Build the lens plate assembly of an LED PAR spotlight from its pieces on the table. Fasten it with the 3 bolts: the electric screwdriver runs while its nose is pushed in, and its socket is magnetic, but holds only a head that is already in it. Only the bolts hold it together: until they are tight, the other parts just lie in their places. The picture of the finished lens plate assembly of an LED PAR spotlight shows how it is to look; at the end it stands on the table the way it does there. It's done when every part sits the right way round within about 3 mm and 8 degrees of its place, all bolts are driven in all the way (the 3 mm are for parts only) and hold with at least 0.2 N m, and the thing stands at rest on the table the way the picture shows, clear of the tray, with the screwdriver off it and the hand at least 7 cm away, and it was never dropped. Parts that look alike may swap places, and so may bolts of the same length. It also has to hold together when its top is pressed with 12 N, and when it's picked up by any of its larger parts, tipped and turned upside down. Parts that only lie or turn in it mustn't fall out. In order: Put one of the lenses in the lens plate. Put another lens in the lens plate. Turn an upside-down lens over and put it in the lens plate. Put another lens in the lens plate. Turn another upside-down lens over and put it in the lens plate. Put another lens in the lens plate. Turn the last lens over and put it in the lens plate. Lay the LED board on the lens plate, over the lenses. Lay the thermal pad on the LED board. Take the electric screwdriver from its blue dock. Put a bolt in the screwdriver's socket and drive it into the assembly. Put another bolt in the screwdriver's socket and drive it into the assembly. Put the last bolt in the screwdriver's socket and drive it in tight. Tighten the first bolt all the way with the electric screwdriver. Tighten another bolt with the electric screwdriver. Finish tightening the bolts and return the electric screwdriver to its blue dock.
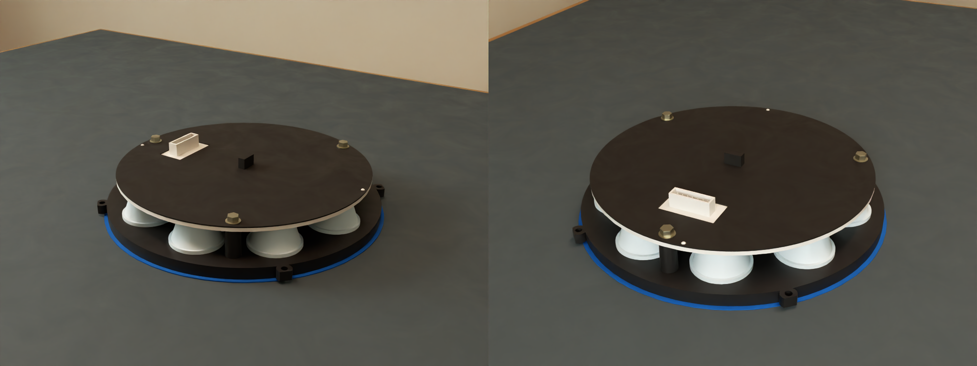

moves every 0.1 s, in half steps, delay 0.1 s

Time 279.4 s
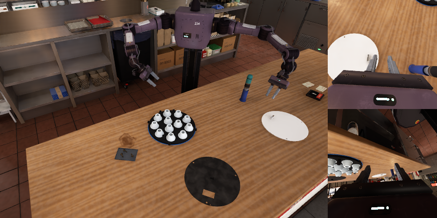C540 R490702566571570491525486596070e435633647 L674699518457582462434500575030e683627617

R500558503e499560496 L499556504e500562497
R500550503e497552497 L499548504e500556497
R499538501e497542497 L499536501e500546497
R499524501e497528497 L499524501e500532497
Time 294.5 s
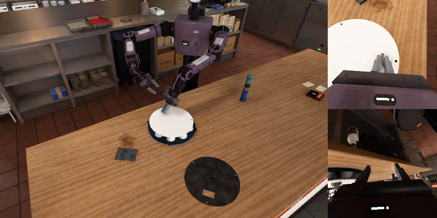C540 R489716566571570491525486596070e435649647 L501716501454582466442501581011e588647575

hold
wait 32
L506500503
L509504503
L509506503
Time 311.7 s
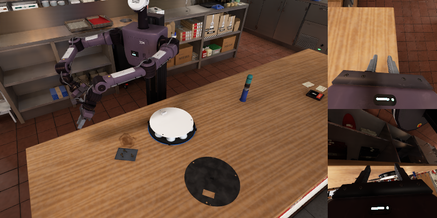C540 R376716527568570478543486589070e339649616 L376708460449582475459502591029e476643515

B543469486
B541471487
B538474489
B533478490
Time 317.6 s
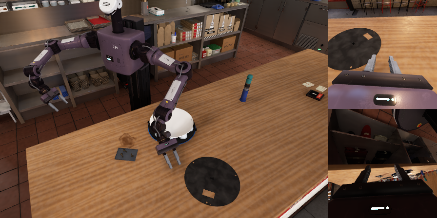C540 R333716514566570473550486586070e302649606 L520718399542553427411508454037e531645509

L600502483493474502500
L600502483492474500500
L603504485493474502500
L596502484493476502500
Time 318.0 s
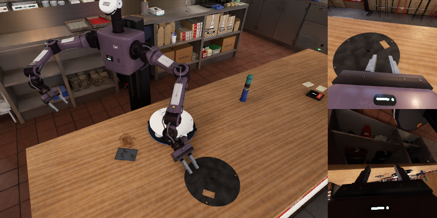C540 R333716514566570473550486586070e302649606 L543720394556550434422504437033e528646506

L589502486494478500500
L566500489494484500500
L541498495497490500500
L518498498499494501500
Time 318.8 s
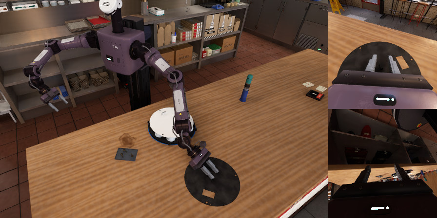C540 R333716514566570473550486586070e302649606 L565721390567548443435500424033e520652500

hold
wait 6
L500500503
L499512504
L499524504
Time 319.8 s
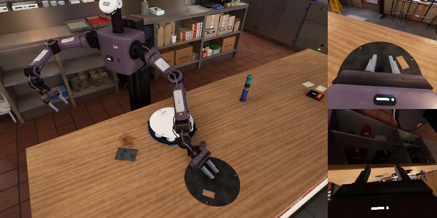C540 R333716514566570473550486586070e302649606 L565721390567548443435500424033e520652500

L499526504
L497524506
L499516504
L499508504
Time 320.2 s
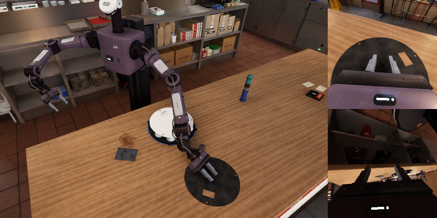C540 R333716514566570473550486586070e302649606 L565728390567548443435500424033e517656499

hold
L499498504
L500498503499500499467
hold
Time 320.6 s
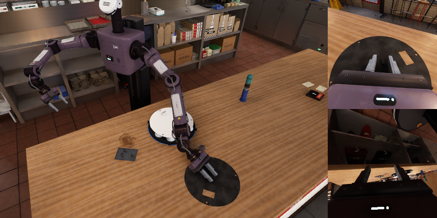C540 R333716514566570473550486586070e302649606 L565729390567547443435500424033e516657498

hold
L497496503
hold
hold
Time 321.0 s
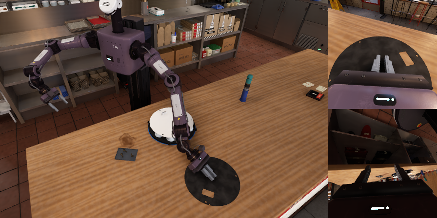C540 R333716514566570473550486586070e302649606 L565729390567547443435500424011e516657498

hold
hold
hold
hold
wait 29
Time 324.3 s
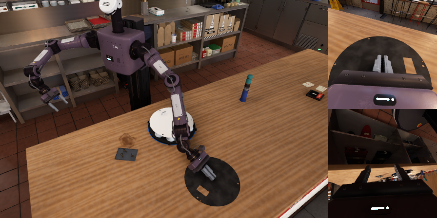C540 R333716514566570473550486586070e302649606 L565729390567547443435500424007e516657498

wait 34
R501498501497498503500 L499484504
R504498499495496509500 L499466504
R507500496490492516500 L493444504500504500500
R510500493486488523500 L480430500500510500500
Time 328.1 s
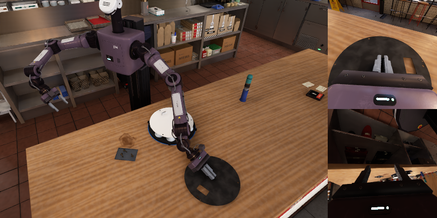C540 R334716514564571473549489587070e302649606 L565726390567547443435500424007e518655499

R513500490485486527500 L455444498500518500500
R514500488484486529500 L426470496500528500500
R512500487482486530500 L412486496500534500500
R512498487482486530500 L408492497500536500500
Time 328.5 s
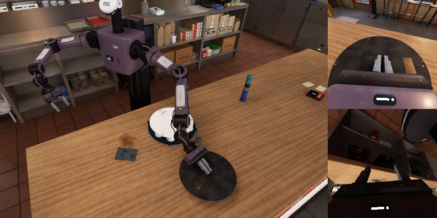C540 R337716511553580470540508591070e302647606 L555715390559547434425500434007e527647505

R512496487482486530500 L408494500500536500500
R512498487482486530500 L408496503499536501500
R511498486482486530500 L407496507499536501500
R512496484484486529500 L405496512500536500500
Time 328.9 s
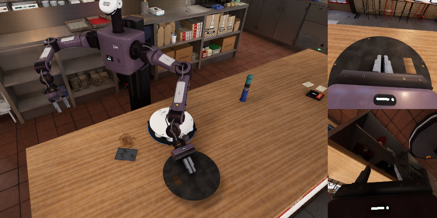C540 R339716508537586464525528593070e302646606 L535714389538547421410500456007e532644510

R514496486484486529500 L407496513500536500500
R512498487482484530500 L406496514500536500500
R512498487482484530500 L406496520499536499500
R512496487482486530500 L403494523499536501500
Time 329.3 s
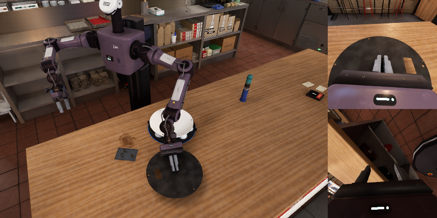C540 R342716504521587456506544590070e302646604 L514714392516548413402500482007e534643513

R514494486481486529500 L403496529499536501500
R514494486482486527500 L404496530500536500500
R514496486484486529500 L404496533500536500500
R514494486482486530500 L403494537500536500500
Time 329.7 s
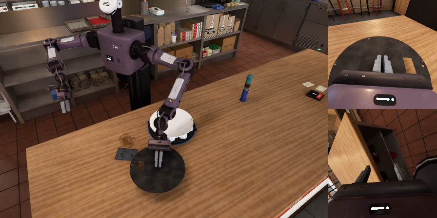C540 R345715500508584446486554583070e303646602 L493714397491547412400500510007e535642515

R514494486482486530500e503498483 L403494540500536500500
R514494486482486530500 L403494543499536501500
R514494486482484530500 L402494547499536501500
R515494487484484529500 L402496550500536500500
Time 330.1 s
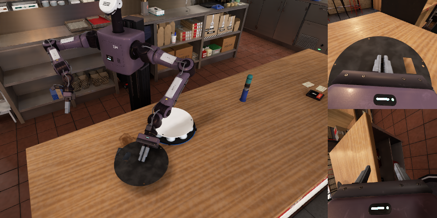C540 R348714496495576436463559572070e303646599 L471713406468547418407500537007e536642515

R517492486484486529500 L403496551500534500500
R515492484481486529500 L406496554500534500500
R515492484481486529500 L406496557500534500500
R517492486482486530500 L408494558500534500500e485504480
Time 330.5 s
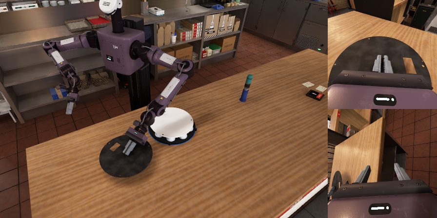C540 R352713492487566426443556559070e304648596 L450713417447547429420500560007e534643513

R518492487482484530500 L415496557500532500500
R517490486482484530500 L422496552500528500500
R515490487481486529500 L440500542500522500500
R518490487481486529500 L459496528500514503500
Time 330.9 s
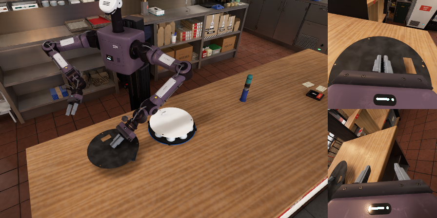C540 R356711489483552416424547545070e305647592 L431713429432547444436500577007e532644510

R517490486482484530500e517482447 L481498517500508500500
R518490484482484530500e519500452 Le496498493
R518490484481486529500e522520457 L500496503500500500500
R518488487481486529500e523532464
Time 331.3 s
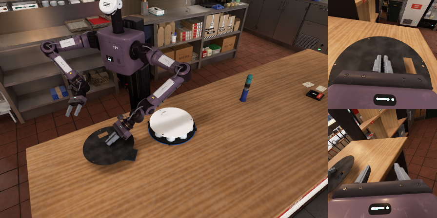C540 R360710485483537409411533530070e309644582 L426713433428547449442500582007e530645508

R517488488481486529500e521538473 Le496500496
R518490490481486529500e518544481
R520492488482486530500e515546490
R520488488482486527500e514538494
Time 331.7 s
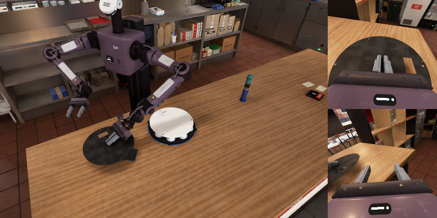C540 R364708482487521403403516517070e313652576 L426713433428547449442499582007e530645508

R514492494486490520500e510528498
R508496497490494513500
R504496499496496507500e501510501
hold
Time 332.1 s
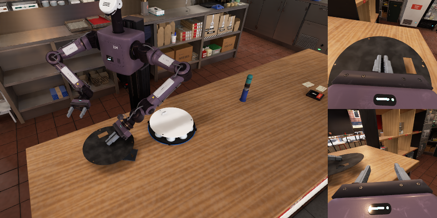C540 R367706479492510401400501508070e315658575 L426712432428547449442499582007e530644508

hold
hold
hold
R500496503 L499494501
R500484503e501486499 L499482501e496486496
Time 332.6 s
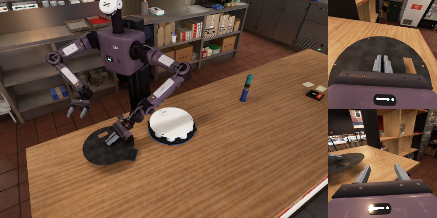C540 R367706479493510401400500507070e315659576 L426712432428547449442499582007e530644508

R500466503e501468499 L500466503e496468496
R500452503e501454499 L500452503e496454496
R501448504e501448499 L500446503e496450496
R499448504e503448500 L500446503e496448496
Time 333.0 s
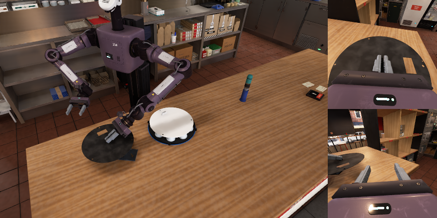C540 R367700479493510401400500507070e315652576 L426706432428547449442499582007e530638508

R500452503e503454500 L500452503e496454496
R499464501e504466501 L500464503e496468496
R499482501 L499482504
hold
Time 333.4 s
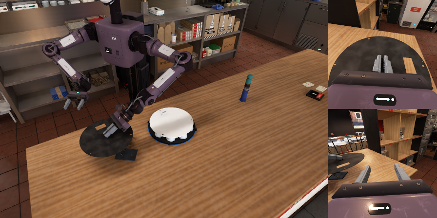C540 R367690479493510401400500507070e315642576 L426696432428547449442500582007e530628508

hold
hold
L500496503
hold
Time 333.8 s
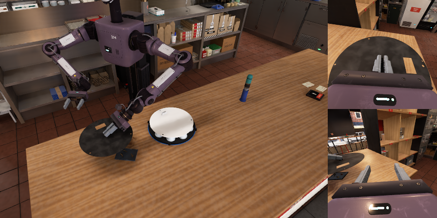C540 R367689479493510401400500507070e315642576 L426695432428547449442499582007e530628508

B499501500
B494504500
B486508500
B477513500
B469518501
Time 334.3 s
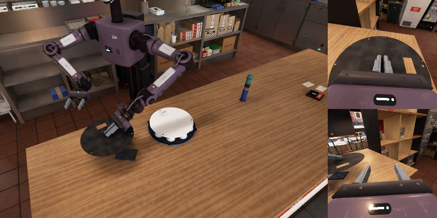C540 R369690480493510401400500507070e317642577 L428696433428547449442499582007e533628510

B461522501
B455525500
B451528500
B447531501
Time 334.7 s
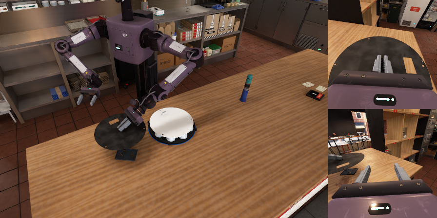C540 R387689490493510401400500507070e334642587 L445695444428547449442499581007e550628520

R500498503 B444533501
B443534500
B442534500
B443533501
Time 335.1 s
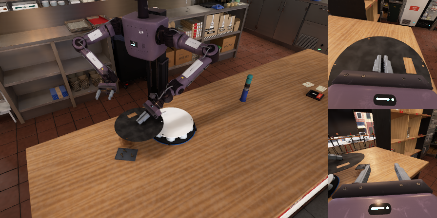C540 R411689504493510401400500507070e358642601 L470695458428547449442499581007e574628534

B445531501
B448530501
B453527501
B458524500
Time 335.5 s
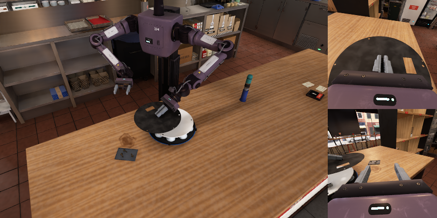C540 R436689519493510401400500507070e383642615 L495695472428547449442499581007e599628548

B465520500
B472516500
B480512500
B489507500
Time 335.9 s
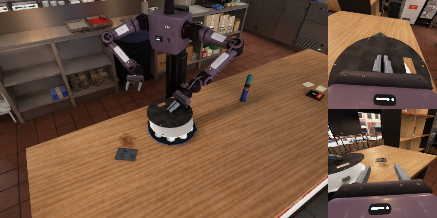C540 R452689528493510401400500507070e399642624 L511695482428547449442499581007e615628558

hold
hold
hold
hold
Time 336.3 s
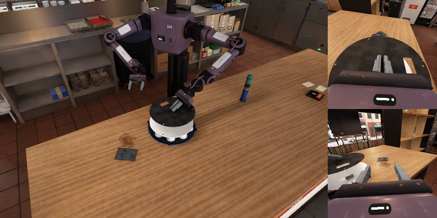C540 R455690529493510401400500507070e401642626 L513696483428547449442499581007e617628559

hold
hold
hold
hold
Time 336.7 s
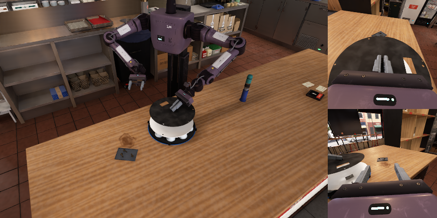C540 R455689530493510401400500507070e401642626 L514695483428547449442499581007e618628560

hold
hold
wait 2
L500504503
L497516503
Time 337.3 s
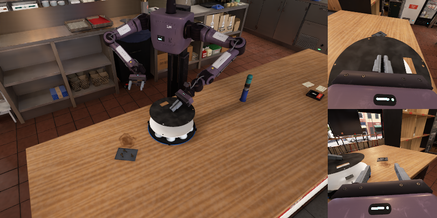C540 R455689529493510401400500507070e402642626 L513695483428547449442499581007e618628560

L497532503
L499548501
L500556500
L500554503
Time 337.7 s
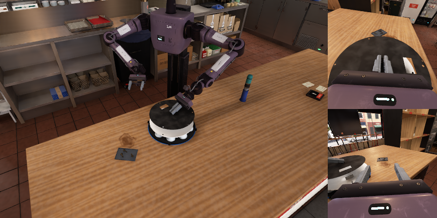C540 R455689529493510401400500507070e402642626 L513703483428547449442499581007e616630557

L500544503
L500532503
L500520503
hold
